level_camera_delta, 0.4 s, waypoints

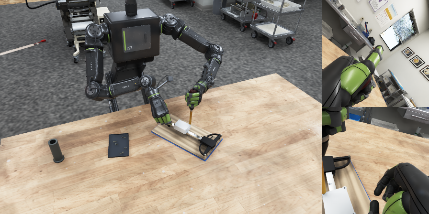R 52 814 912, 41 91 -6, 14 -13 -98, 2, tips 17 35 107, 18 59 108, 6 43 74, -10 40 66, -21 39 60. L 94 656 917, -92 -9 -37, -38 8 92, 0, tips 66 -95 79, 21 -41 78, 5 -35 71, -11 -35 71, -29 -49 77. Base. Camera 907, 0 62 79, 100 -1 0

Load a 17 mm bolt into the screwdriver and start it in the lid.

R500500500500500500499t500500500i500500500m500500500r500500500l500500500 L502499499500500500500t498499501i500500497m500499495r500499497l500500499 B500500500
